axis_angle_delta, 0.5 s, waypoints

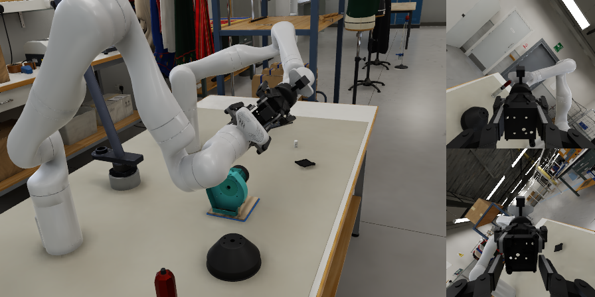R 489 -21 283, 0 100 0, 64 0 -77, 56. L 509 12 300, 1 -100 2, -65 0 76, 46. Camera 821 -890 605, -41 82 -39, 90 42 -6

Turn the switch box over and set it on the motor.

right position: 0.0 0.0 0.0; rotation: 0.02 -1.00 0.00 0.4; gripper: 3.5
left position: 0.0 0.0 0.0; gripper: 3.6
